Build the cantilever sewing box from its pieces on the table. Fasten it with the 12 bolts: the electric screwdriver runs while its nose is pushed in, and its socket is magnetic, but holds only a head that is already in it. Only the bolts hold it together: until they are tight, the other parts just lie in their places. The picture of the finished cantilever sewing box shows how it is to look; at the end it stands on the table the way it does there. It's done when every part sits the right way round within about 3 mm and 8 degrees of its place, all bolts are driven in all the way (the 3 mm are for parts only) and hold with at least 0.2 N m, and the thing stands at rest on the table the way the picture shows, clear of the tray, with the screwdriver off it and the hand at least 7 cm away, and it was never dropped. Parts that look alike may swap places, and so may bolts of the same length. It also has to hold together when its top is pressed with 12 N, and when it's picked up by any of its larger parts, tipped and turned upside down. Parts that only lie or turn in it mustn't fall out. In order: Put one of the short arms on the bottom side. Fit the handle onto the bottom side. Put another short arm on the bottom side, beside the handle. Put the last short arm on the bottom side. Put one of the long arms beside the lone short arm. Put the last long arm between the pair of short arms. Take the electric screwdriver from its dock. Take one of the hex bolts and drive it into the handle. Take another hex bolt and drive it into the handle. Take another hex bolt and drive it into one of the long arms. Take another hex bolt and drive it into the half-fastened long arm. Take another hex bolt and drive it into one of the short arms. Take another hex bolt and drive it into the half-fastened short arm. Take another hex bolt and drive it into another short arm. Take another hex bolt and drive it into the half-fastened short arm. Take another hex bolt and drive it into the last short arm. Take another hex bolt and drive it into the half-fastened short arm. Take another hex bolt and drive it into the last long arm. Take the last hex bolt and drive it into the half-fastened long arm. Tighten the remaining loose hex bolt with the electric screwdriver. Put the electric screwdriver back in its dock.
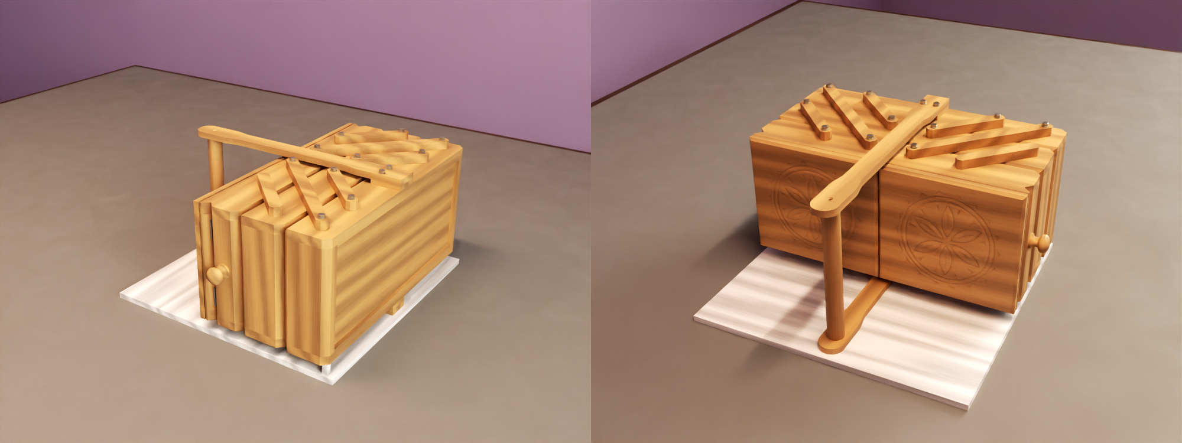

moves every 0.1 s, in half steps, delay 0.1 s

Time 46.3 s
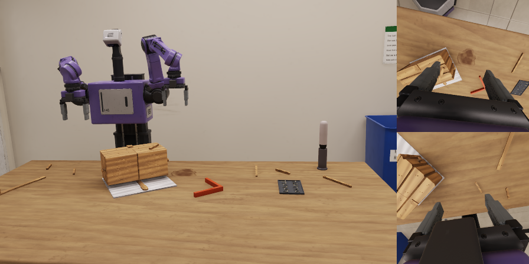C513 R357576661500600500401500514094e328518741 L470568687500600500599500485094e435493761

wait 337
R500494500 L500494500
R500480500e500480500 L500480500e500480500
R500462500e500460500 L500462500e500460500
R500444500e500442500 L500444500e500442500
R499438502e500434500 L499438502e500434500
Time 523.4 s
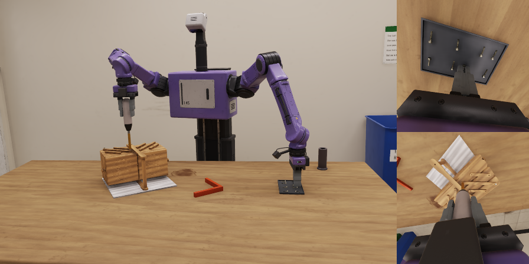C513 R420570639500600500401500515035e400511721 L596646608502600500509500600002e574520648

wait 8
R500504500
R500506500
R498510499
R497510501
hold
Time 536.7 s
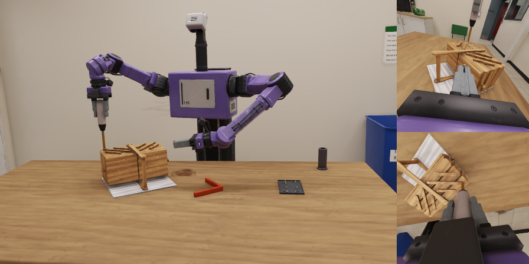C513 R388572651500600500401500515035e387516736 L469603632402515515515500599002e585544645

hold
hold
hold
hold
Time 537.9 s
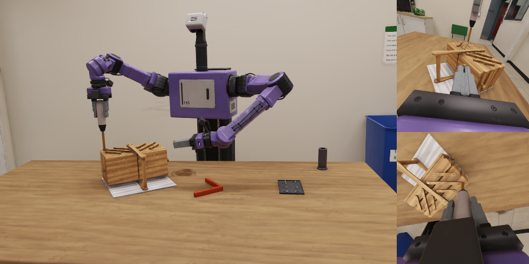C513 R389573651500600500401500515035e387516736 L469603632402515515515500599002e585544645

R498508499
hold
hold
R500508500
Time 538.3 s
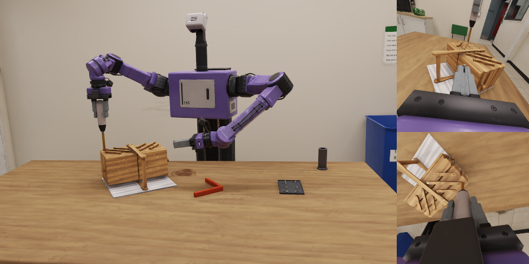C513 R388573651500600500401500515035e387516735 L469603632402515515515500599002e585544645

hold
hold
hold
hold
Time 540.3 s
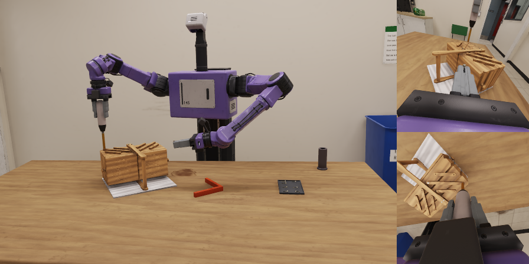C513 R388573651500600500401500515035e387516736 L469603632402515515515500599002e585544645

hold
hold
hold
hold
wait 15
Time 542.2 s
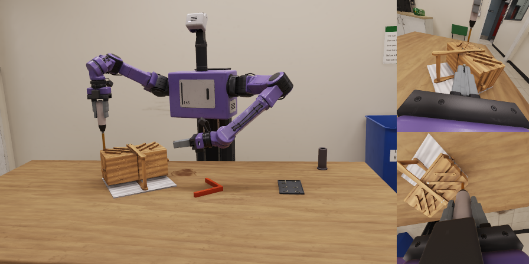C513 R388573651500600500401500515035e387516736 L469603632402515515515500599002e585544645

hold
hold
hold
hold
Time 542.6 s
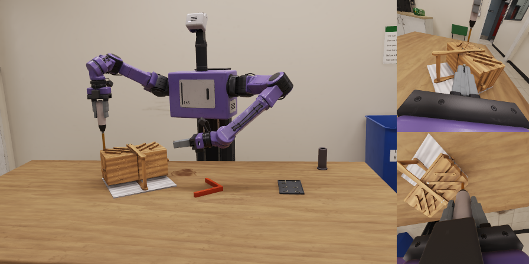C513 R388573651500600500401500515035e387516736 L469603632402515515515500599002e585544645

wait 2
R500502500
R500490500
R500476500
R500462500
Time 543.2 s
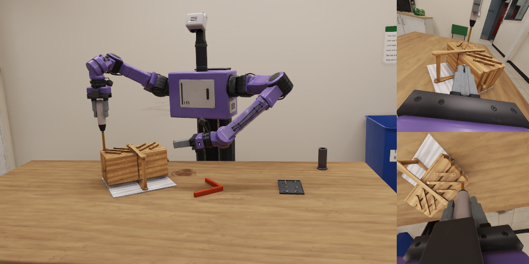C513 R388572651500600500401500515035e387516736 L469603632402515515515500599002e585544645

R505440498
R517414498e521472495
R538408493
R568424485
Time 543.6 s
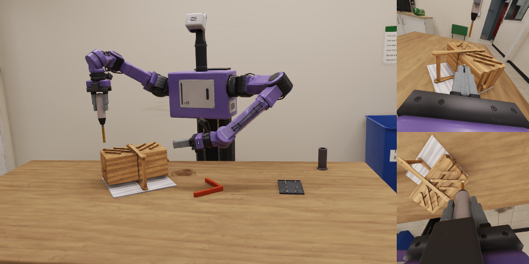C513 R390561651501600500401501515035e390512735 L468603632402515515515500599002e585544645

R598450476
R620472468e545472463
R633484466
R640492465
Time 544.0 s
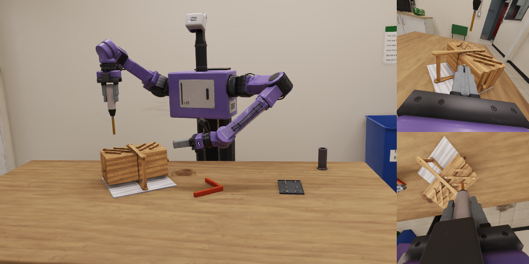C513 R405555647500600500401500515035e395507731 L468603632402515515515500599002e585544645

R639496467
R639498467e561484451
R637498466
R637498466
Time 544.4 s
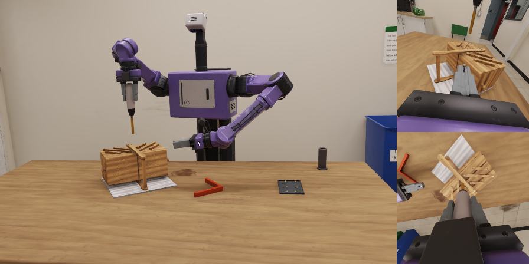C513 R427554641500600500401500515035e404504724 L468603632402515515515500599002e585544645

R637500466
R637498466e582502447
R636498465
R633500466
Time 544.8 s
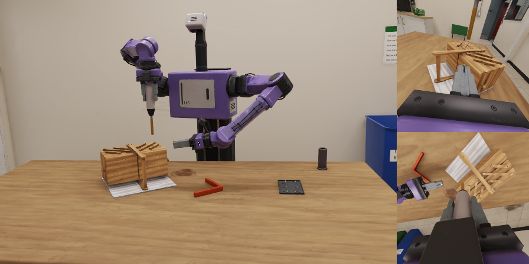C513 R452554635500600500401500515035e420503713 L469603632402515515515500599002e585544645

R619504470
R588510480
R554510489
R523506495
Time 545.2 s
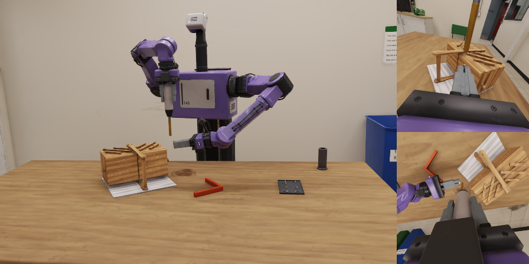C513 R468556631500600500401500515035e432505707 L469603632402515515515500599002e586544645

hold
hold
R500498500
hold
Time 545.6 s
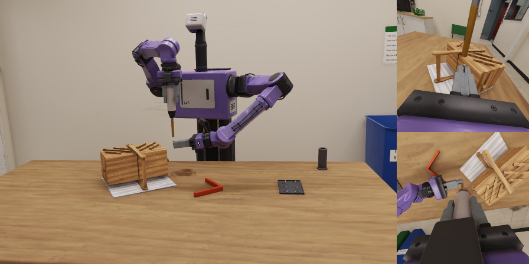C513 R469557630501600500401501515035e433505707 L468603632402515515515500599002e586544645

hold
hold
hold
hold
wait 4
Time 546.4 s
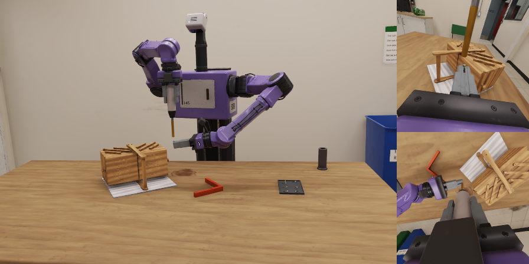C513 R469557630500600500401500515035e433505707 L469603632402515515515500599002e586544645

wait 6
R502502505
R501508510
R501512510
R501512507
R500512504e489504499
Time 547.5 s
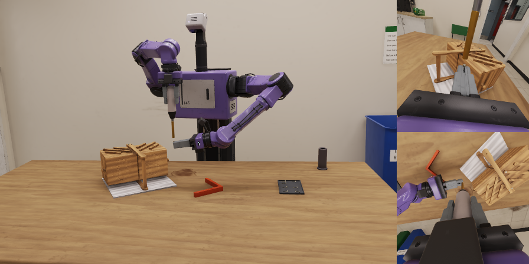C513 R469558631500600500401500515035e432505707 L469603632402515515515500599002e586544645

R501512503
R501514503
R501514503
hold
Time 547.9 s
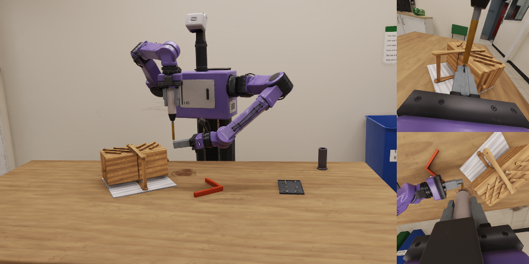C513 R469560632500600500401500515035e431505707 L469603632402515515515500599002e586544645

hold
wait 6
R500500500
R498500499
hold
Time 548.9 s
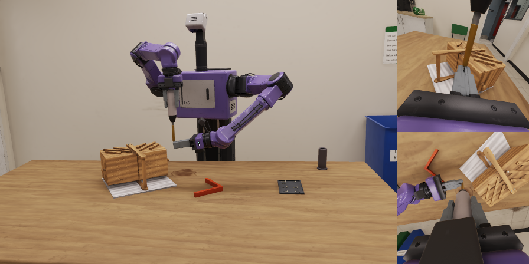C513 R469561632500600500401500515035e430506707 L469603632402516515515500599002e585544645

R498500499
hold
R499500502
R501500503
hold
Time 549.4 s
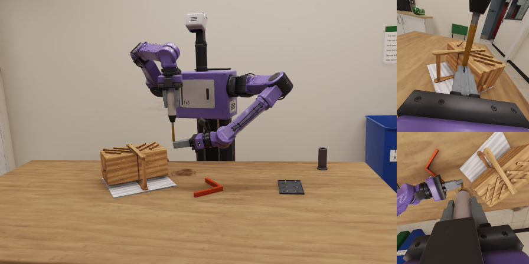C513 R469562632501600500401501515035e430506707 L468603632402516515515500599002e585544645

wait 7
R500504500
R502510501
R502512501
hold
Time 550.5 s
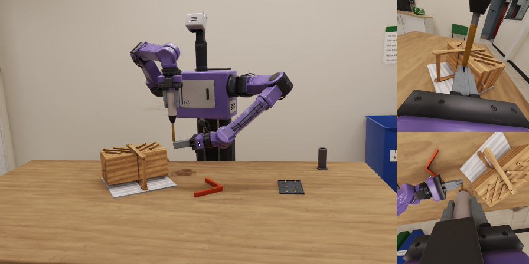C513 R469562632501600500401501515035e430506707 L469603632402516515515500599002e585544645

hold
hold
R502500501
R501494503
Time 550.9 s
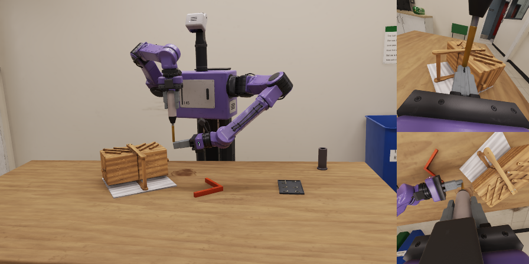C513 R469563632500600500401500515035e430506707 L469603632402516515515500599002e585543645

R501492503
hold
hold
hold
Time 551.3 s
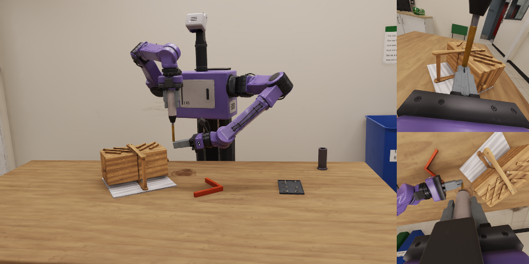C513 R469562632500600500401500515035e431505707 L469603632402516515515500599001e585543645

L500498500
hold
hold
hold
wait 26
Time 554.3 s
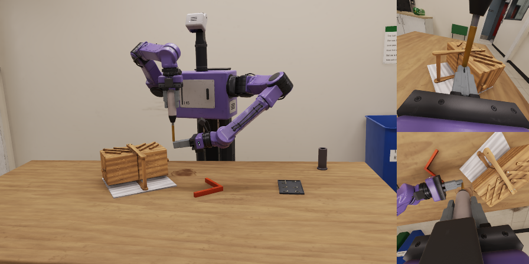C513 R469562632500600499401500515035e431505707 L469603632402515515515500599001e585543645

hold
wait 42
L499500502500500500514
L499500502500500500512
hold
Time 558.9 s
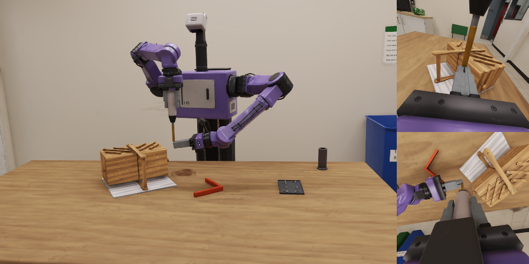C513 R469562632500600500401500515035e430506707 L468603632402515515515500599015e585543645

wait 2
R500496500
R497492501 L507498499
R492486502 L520496497
R473480503 L540496494496504500500
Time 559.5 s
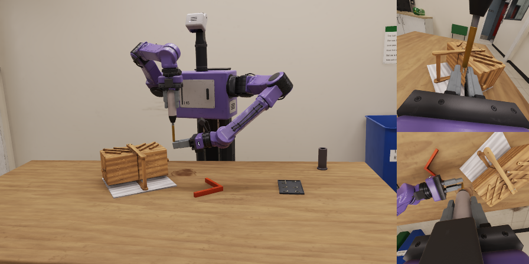C513 R469562632500600500401500515035e431506707 L469603632402515515515500599014e585543645

R439478508 L561498492487514502500
R407480511e441496525 L581504490475526504500
R380486514 L591514488459540507500
R366492516 L595524488448552508500
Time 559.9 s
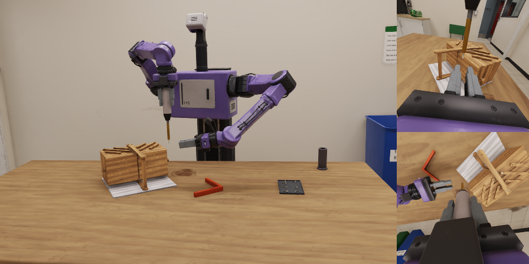C513 R459559633500600500401500515035e423504710 L479602631404515522523509597014e590541648

R361496517 L598532488441558509500
R359496516e427510538 L601534487438562509500
R361496517 L604534489436562508500
R359496516 L605534487436564508500
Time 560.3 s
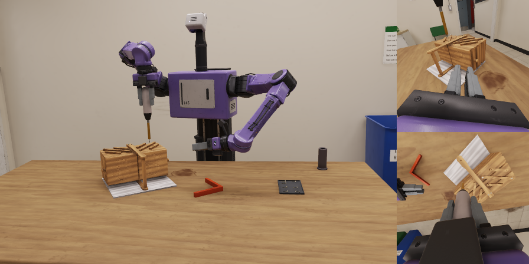C513 R440559635501600500401501515035e414505715 L492606629411520541546536582014e590541648

R359498516 L605534487436564508500
R360498514e446524528 L604536484438564509500
R360498514 L605536482438562509500
R369504515 L605536480438562509500
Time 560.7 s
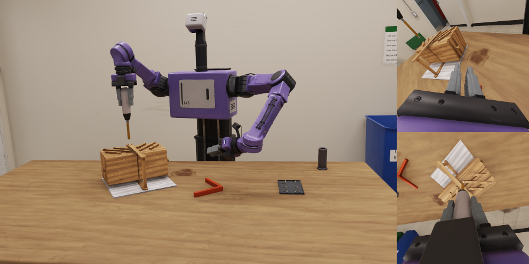C513 R414558637501600500401501515035e402509721 L511613626429536561566563539014e588542647

R380514514 L606534478436562508500
R406522513 L607534476436564508500
R440528510 L606534474436562508500
R469524506 L606536474438564509500
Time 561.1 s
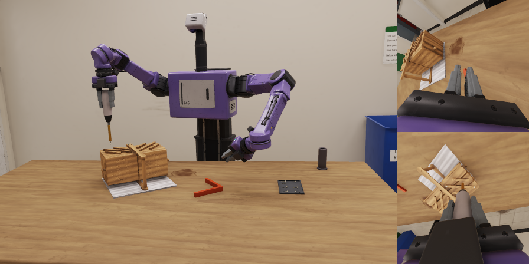C513 R397561639501600500401501515035e398512723 L525618623446553565569572498014e589541647

L605536471438562509500
L604536468436562508500
L602534467436562508500
L602534467436564508500e562504541
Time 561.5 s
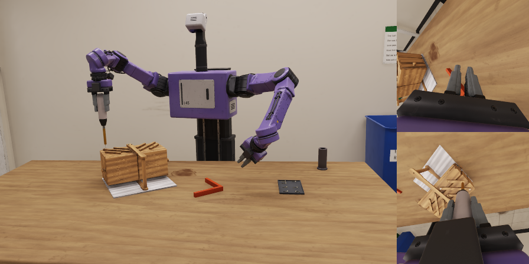C513 R393564639500600500401500515035e396513724 L542623618464572559557567452014e593539650

L601534466436564508500
L600534463436562508495
L598532462436562508500
L598532462436560508500
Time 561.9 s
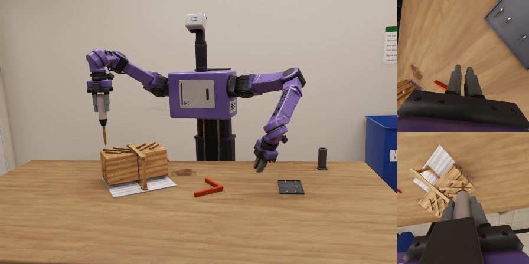C513 R393564640500600500401500515035e396513724 L558629613477589540531546417008e604540657

L595530463436560508500
L586528467443556508500
L570522472453546506500
L549514481466532504500
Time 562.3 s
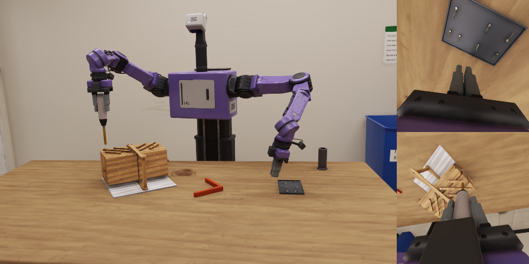C513 R393564640500600500401500515035e396513724 L575634606481597512495512401008e618549672

hold
hold
hold
L503500499
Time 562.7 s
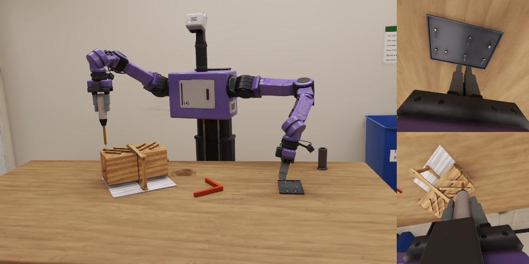C513 R393564640500600500401500515035e396513724 L579636605480598503485500401008e621552676

hold
hold
hold
hold
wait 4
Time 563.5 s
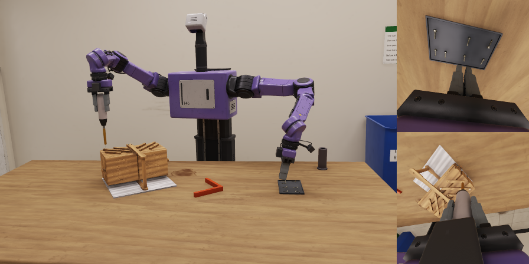C513 R393564640500600500401500515035e396513724 L580636604481598503485500401008e621552676

hold
hold
hold
hold
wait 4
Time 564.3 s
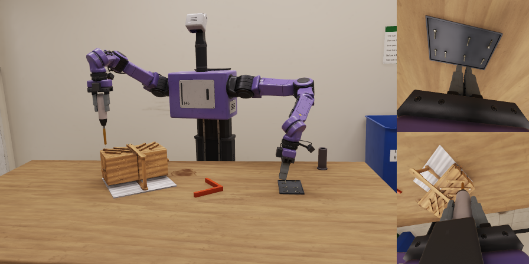C513 R393564640500600500401500515035e396513724 L580636604481598503485500401008e621552676

hold
hold
hold
hold
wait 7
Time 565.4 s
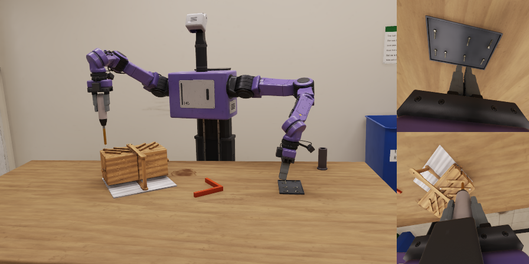C513 R393564640500600500401500515035e396513724 L580636604481598503485500401008e621552676

hold
R499498502 L500516500500498500500
R500502504 L500538500500494500500
R500506504 L500550500
R500510504 L500544500
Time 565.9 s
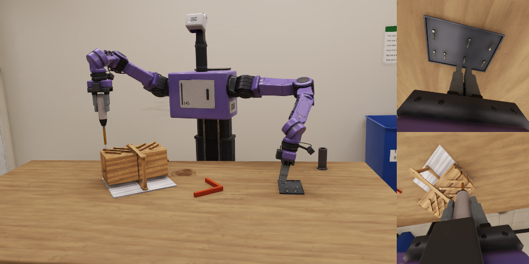C513 R393565640500600500401500515035e396513724 L580640604481598503487500401008e619551674

R501512503 L500532500500498500500
R501514503e490510501 L500522500500498500503
R501514503 L500516500500498500503
R501514503 L500510500500500500503
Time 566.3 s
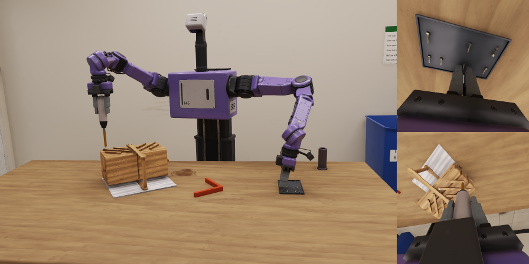C513 R393567640500600500401500515035e395514724 L580645604481598503488501401011e618550671

R499510502 L500504500499500502496
hold
L504502502500500500500
hold
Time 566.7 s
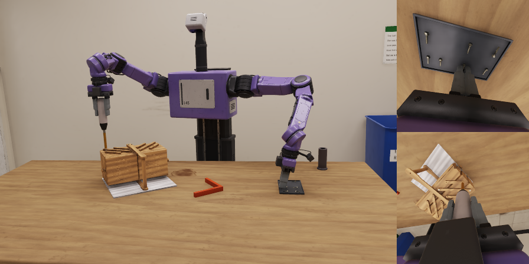C513 R393569640501600500401501515035e394515725 L579645604480598503488500401004e617549671

L506502501499500497500
L509502500498500495500
L509504500498500487500
L509504500496500477500
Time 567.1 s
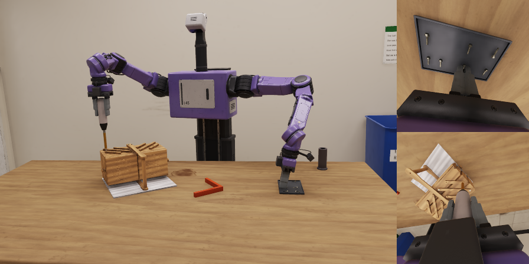C513 R393569640501600500401501515035e394515725 L580645604483598502488500401003e617550671

L506504501497500473500
L504504500497500476500e488492484
L502504501498500483500
L502502501
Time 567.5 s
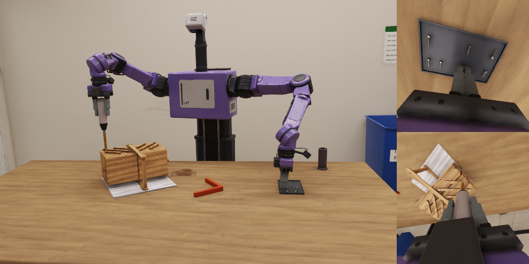C513 R393569640501600500401501515035e394516725 L581646604496600500488500401003e616548669

hold
hold
hold
L500502500500500500495
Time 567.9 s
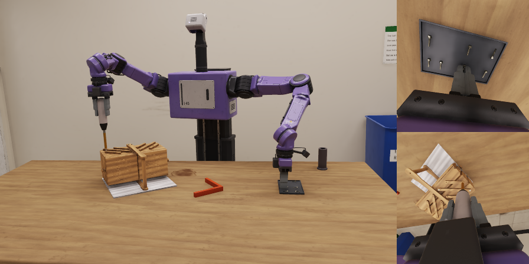C513 R393569640501600500401501515035e394516725 L581646604498600500488500401003e616548668

hold
hold
hold
hold
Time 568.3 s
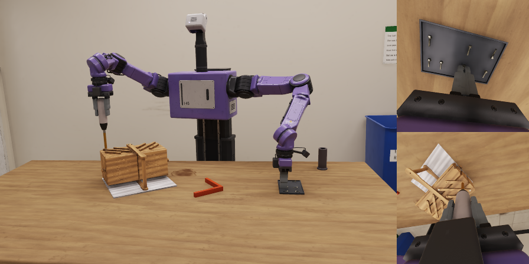C513 R393569640500600500401500515035e394516725 L581646604498600500488500401002e616548668

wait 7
R502498501
R502502501
R502506501
R500508500
